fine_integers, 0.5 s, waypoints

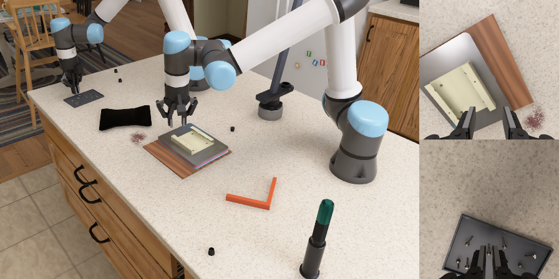R 559 -643 52, -1 1 -100, -89 -46 0, 8. L 456 -21 143, -4 -11 -99, 89 -45 2, 34. Camera 1036 817 761, -54 -62 -57, -76 65 1
55877,-64280,5203,-26868,16262,153,807,45631,-2105,14310,26087,15994,-1413,3387

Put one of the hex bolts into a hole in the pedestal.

55889,-64291,5207,-26857,16288,142,904,47227,-168,15369,28966,10868,-1318,2865
